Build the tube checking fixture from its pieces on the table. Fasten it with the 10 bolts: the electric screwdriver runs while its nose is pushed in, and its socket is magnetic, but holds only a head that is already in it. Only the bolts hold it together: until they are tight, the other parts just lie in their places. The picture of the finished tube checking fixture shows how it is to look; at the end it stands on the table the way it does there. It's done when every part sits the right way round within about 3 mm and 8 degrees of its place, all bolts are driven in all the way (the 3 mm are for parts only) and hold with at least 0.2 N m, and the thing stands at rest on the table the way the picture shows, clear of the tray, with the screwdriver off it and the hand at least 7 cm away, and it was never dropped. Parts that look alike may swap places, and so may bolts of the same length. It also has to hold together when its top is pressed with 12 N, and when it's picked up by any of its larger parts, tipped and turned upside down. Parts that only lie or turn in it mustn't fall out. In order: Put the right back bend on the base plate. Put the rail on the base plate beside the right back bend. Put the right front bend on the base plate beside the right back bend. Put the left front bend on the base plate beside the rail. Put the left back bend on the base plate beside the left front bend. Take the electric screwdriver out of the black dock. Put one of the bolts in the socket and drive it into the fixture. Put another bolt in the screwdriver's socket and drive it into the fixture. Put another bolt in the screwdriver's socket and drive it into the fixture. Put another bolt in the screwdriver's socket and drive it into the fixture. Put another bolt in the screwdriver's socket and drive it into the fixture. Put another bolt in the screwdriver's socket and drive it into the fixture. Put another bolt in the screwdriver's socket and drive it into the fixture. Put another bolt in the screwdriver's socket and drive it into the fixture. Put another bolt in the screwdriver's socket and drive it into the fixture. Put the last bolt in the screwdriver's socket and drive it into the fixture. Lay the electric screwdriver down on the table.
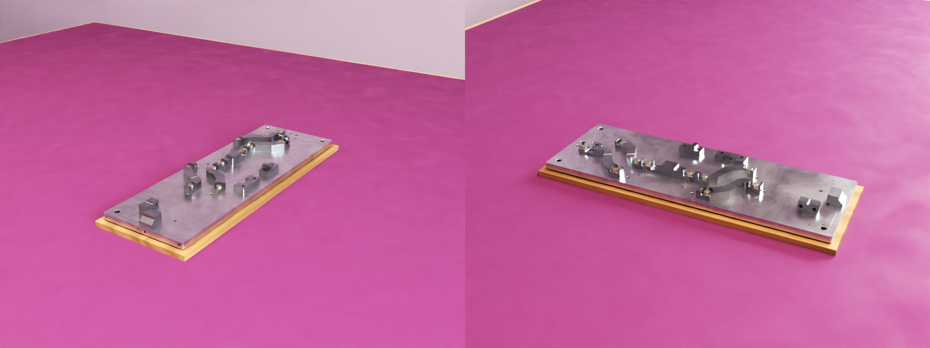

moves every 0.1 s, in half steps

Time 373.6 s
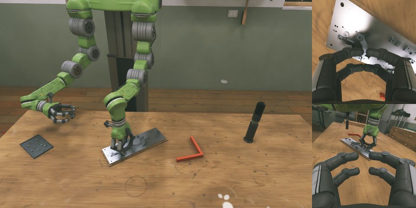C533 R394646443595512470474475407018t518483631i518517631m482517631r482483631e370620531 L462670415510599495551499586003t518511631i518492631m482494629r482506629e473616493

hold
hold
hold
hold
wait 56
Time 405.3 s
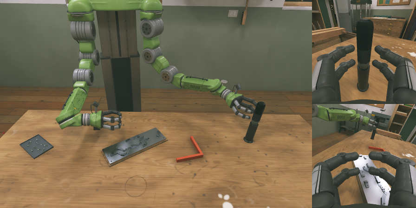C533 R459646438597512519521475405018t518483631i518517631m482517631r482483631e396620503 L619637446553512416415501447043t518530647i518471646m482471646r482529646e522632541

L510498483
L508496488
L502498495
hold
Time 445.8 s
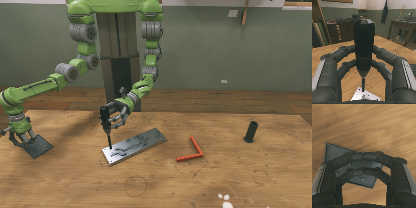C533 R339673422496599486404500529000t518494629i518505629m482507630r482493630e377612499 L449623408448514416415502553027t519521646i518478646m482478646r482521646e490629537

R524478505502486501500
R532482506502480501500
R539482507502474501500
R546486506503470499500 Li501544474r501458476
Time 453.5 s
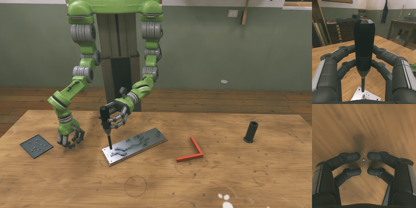C533 R394678428503600499449500414011t518487631i518514630m482514631r482486630e396618508 L449623408448514416415502553027t518521646i518478646m482478645r482521646e490630537

R480502515508500512500t500501499i500498499m500497498r500502499
R488506508504500506500t500501500i500499500m500499500r500501500
R496508505503500503500
R500506504
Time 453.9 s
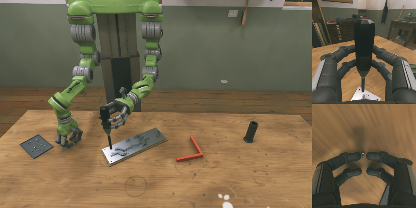C533 R391679429497600503449501414009t518488630i518512630m482513630r482487630e396618507 L449623408448514416415502553027t518521646i518478646m482478645r482521646e490630537

hold
R500500504
Rt500499500
hold
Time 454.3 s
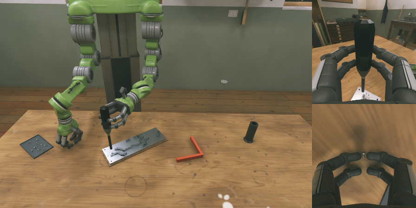C533 R391680430497600503449501414009t519488630i518513630m482513631r482487630e396618507 L449623408448514416415502553027t518521646i518478646m482478645r482521646e490630537

Rt500499501i500501501
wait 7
Rt501499501
hold
Rt500498501
hold
hold
hold
Rt500499501
hold
hold
hold
hold
hold
Ri500502501
hold
hold
hold
Rt500501501i500499501m500498500r500501500
Rt500505500i500495500m500495499r500505500
Rm500495500 Li500543475
Rt500505500i500495500m500495500r500505500
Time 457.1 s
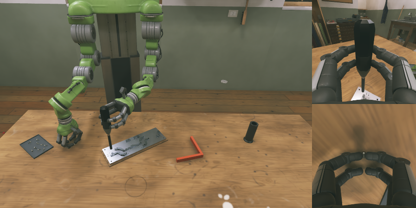C533 R391680430497600503449501414002t519491630i518509630m482509631r482491630e396618507 L449623408448514416415502553027t518521646i518478646m482478645r482521646e490630537

Rt500504500i500495500m500495500r500505500
Rt500501500i500498500r500505500
Rt500500499i500497498m500497498r500502498
R501498503t500501498i500495497m500496497r500504497
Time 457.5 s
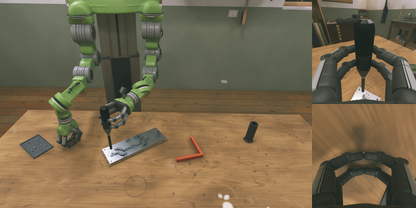C533 R391680430497600503449501414000t519492630i518507630m482506631r482493631e396618507 L449623408448514416415502553027t518521646i518478646m482478645r482521646e490630537

R501494503i500496497
R499488502t500503498i500495498m500495497r500505497
R499486502t500504499m500494497r500506497
R501486503i500495498
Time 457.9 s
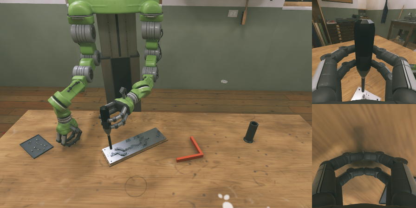C533 R391678430497600503449501414000t519493630i518506630m482506630r482494630e396617507 L449623408448514416415502553027t518521646i518478646m482478645r482521646e490630537

R501490503t500504498i500494497m500493496r500507496
R502494501t500505497i500492496m500492496r500508496
R502496501i500491495m500491495r500509495
Rt500506496
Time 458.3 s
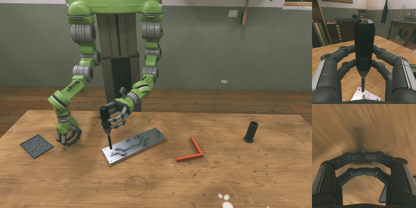C533 R391677430497600503449501414000t519493630i518506630m482506630r482494630e396617507 L449623408448514416415502553027t518521646i518478646m482478645r482521646e490630537

hold
hold
hold
hold
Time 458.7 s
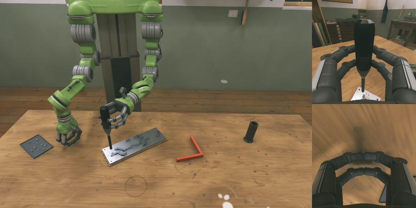C533 R391677430497600503449501414000t519494630i518506630m482505630r482494630e396616507 L449623408448514416415502553027t518521646i518478646m482478645r482521646e490630537

hold
hold
hold
Rt500505497
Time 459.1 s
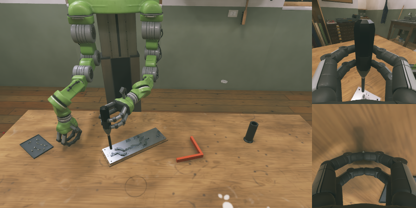C533 R391677430497600503449501414000t519494630i518506630m482505630r482494630e396616507 L449623408448514416415502553027t518521646i518478646m482478645r482521646e490630537

Rt500504497i500493496m500492496r500507496
Rt500502499i500496498m500495498r500505498
Ri500496497
Rm500495497
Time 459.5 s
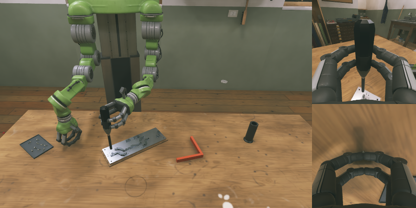C533 R391677430497600503449501414000t519494630i518506630m482506631r482494630e396616507 L449623408448514416415502553027t518521646i518478646m482478645r482521646e490630537

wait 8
Lm501542476
hold
hold
hold
hold
R501498503498500499500 L500496504
R501496503497500497500 L493496506502502501500
R501494503496500494500 L482494510501504503500
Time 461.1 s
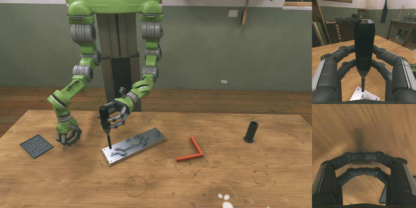C533 R391677430498600502449501414000t519494630i518506630m482506630r482494630e396617508 L448623408447515417416501554027t518521646i518478646m482478646r482521646e489630537

R501496503493500490500 L471490515502504505500
R500496504491500487500 L460488519504506506500
R499492502489500482500 L449484525505510509500
R499492502486500478500 L436484530506514511500
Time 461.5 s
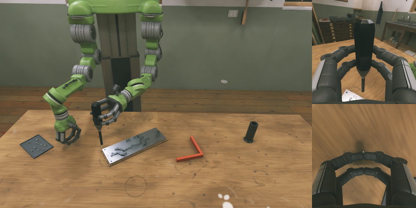C533 R391676429510599495449500414000t519494630i518506630m482506630r482494630e394618511 L438620412441514420419495558027t518521646i518478646m482478646r482521646e488629537

R499492502481500474500 L422480535505514513500
R501492503481500469500 L413478537505516513500
R501492503481500469500 L412482539507516514500
R501494503481500469500 L420486536507514514500
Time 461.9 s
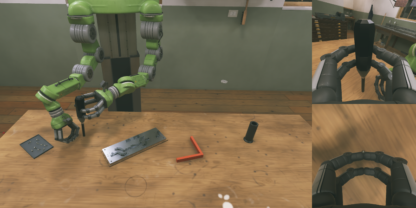C533 R392674429531593481449500414000t519494630i518506630m482506630r482494630e392620517 L419617419432511428427484566027t518521646i518478646m482478646r482521646e485628538

R501494503481500469500 L433492531503512512500
R501492503481500469500 L447496524502510510500
R501492503481500469500 L461502517503508508500
R502492501478500470500 L473504512501506507500
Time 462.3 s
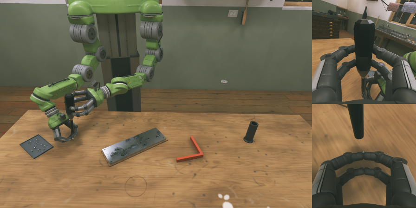C533 R393673429552580469449500414000t519494630i518506630m482506630r482494630e390622522 L408617423427507432433478571027t518521646i518478646m482478646r482521646e482628537

R504492502479502469500 L485508509
R503492503481500469500i500495497 L495508506500502500500
R502492501481500469500 L500506504
R502494501481500469500 L502506501
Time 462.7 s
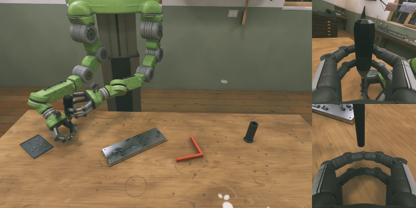C533 R393671428568561459448500414000t519494630i518505630m482506630r482494630e389625524 L406620424426507434434477571027t518521646i518478646m482478646r482521646e482630537

R504494502481500469500
R504494502480500471500
R502494501482502472500
R502496501483500475500
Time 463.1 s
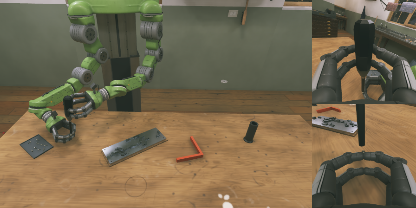C533 R394669427579539452448500415000t519494630i518505630m482506630r482494630e387628524 L406620424426507434434477571027t518521646i518478646m482478646r482521646e482630537

R504496502485500480500
R504496502490500484500
R501494503492500488500
R501496503495500491500
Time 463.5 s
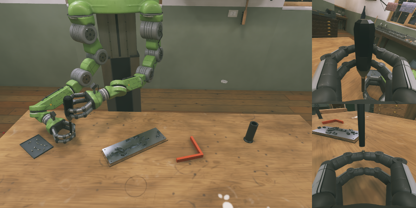C533 R394668427582526450448499415000t519494630i518505630m482506630r482494630e386629523 L406620424426507434434477571027t518521646i518478646m482478646r482521646e482630537

hold
hold
R501500503
hold
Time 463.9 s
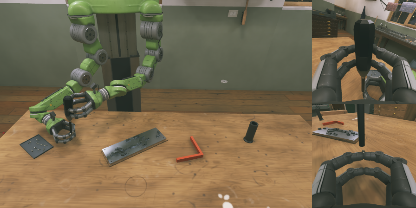C533 R394668427583525450448500415000t519494630i518505630m482506630r482494630e385630523 L406620424426507434434477571027t518521646i518478646m482478646r482521646e482630537

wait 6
Lm501542476
Lm501542476
Lm501542476
Lm501542476
Lm501542476
Lm501542476
Lm501542476
Lm501542476
Lm501542476
Lm501542476
Li501543475m501542476
Li501543475m501542476
Li501543475m501542476
Lt500470484i501543475m501542476
Li501543475m501542476
Lm501542476
Li501544475m501542476
R501496503 Li501544475m501542476
Lt500470485i501544475m501542476
R502498501 Lm501542476
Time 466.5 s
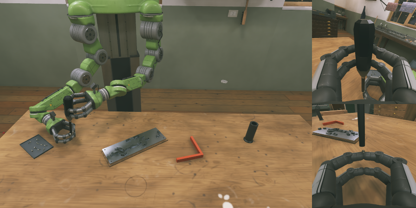C533 R394668427583525450448500415000t519494630i518505630m482506630r482494630e385630523 L406620424426507434434477571027t518521646i518478646m482478646r482521646e482630537

Lm501542476
Lm501542476
R501496503 Lm501542476
Lm501542476
R501498503 Lm501542476
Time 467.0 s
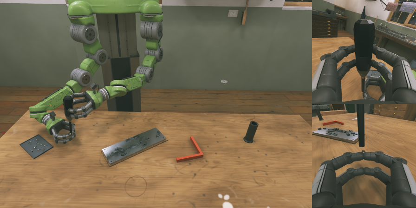C533 R394668427583525450448500415000t519494630i518505630m482506630r482494630e385630523 L406620424426507434434477571027t518521646i518478646m482478646r482521646e482630537

hold
hold
hold
hold
R503498503
hold
R501498503
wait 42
Lr500458475
hold
Ri500495496
hold
hold
hold
hold
hold
hold
hold
hold
hold
hold
hold
hold
hold
hold
hold
hold
hold
hold
hold
hold
hold
hold
hold
hold
hold
R505498502
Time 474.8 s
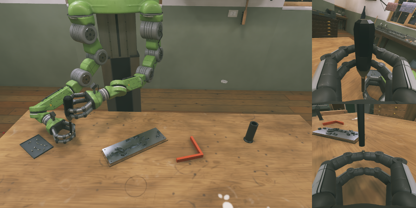C533 R394668427583525450448500415000t519494630i518505630m482506630r482494630e385630523 L406620424426507434434477571027t518521646i518478646m482478646r482521646e482630537

R510498502
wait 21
Rt500501500
hold
hold
hold
hold
hold
hold
hold
hold
hold
hold
hold
hold
hold
hold
hold
hold
hold
hold
hold
hold
R501496503
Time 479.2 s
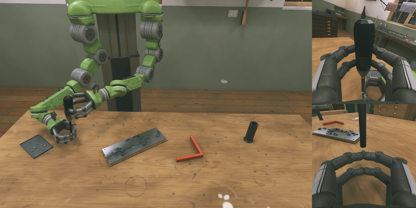C533 R395668427583525450448500415000t519494630i518505630m482506630r482494630e386630523 L406620424426507434434477571027t518521646i518478646m482478646r482521646e482630537

R502494501
R504490502
R504490502
R504490502
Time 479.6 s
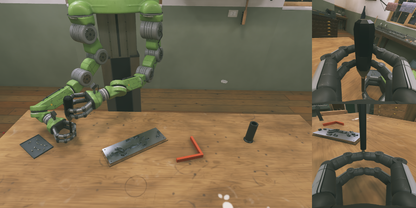C533 R396667427583525450448499415000t519494630i518505630m482506630r482494630e386629523 L406620424426507434434477571027t518521646i518478646m482478646r482521646e482630537

R504490502
R504488502
R504486500
R504486500 Li500544474
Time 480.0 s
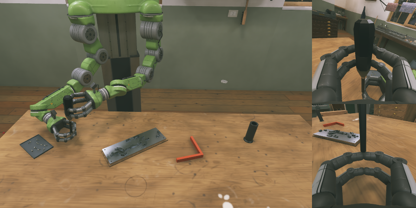C533 R396665427583525450448500415000t518494630i518505630m482506630r482494630e386629524 L406619424426507433434477571027t518521646i518478646m482478646r482521646e482630537

R503486499
R503490499
hold
hold
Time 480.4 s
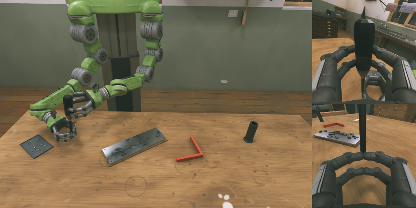C533 R397664427583525450448500415000t518493631i518506630m482506630r482494630e387629524 L406619424426507433434477571027t518521646i518478646m482478645r482521645e482629537

Rt500503499i500494496m500494497r500506497 Lr500459476
R501498503t500504498i500493496m500493496r500507496
R499502502t500504497i500496499m500494497r500506497
R499502502i500495498m500493496r500507496
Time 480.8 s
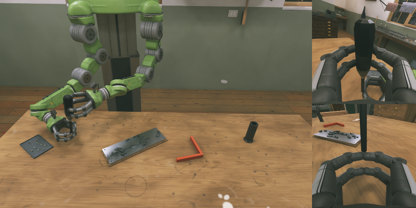C533 R396665427583525450448500415000t518494631i518504629m482505630r482494630e386629524 L406619424426507433434478571027t518521646i518478646m482478646r482521645e482629537

R501502503t500504497i500494497m500492496
Rr500508496
Rt500504498
Rt500502499i500497498m500494497r500506497
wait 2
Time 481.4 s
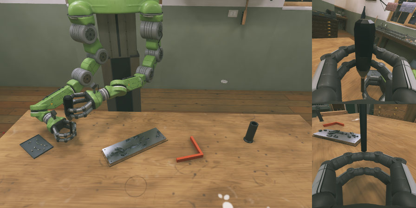C533 R396666427583525450448500415000t518494630i518504629m482505631r482494631e386629524 L406620424426507433434478572027t518521646i518478646m482478646r482521645e482630537

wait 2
R502496501
R500498500
R499502502
R499506502
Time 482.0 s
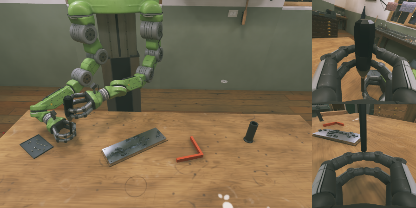C533 R396666427583525450448499415000t518494630i518504629m482505631r482494631e386629523 L406620424426507433434478572027t518521646i518478646m482478646r482521646e482630537

R500510504
R499514506t500503499i500496498
R498518505t500503498i500495497m500493496r500507496
R498514504t500504498i500494497m500492496r500508496
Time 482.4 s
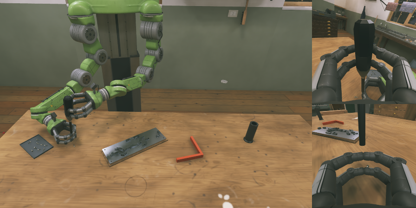C533 R395670427583525450448500415000t518495630i518504630m482505631r482494631e386630523 L406620424426507434434477571027t518521646i518478646m482478646r482521645e482630537

Rt500504497i500493496m500491495r500509495
Rt500505497m500490494r500510494
Ri500492495
Rt500506496i500491494m500489493r500511493
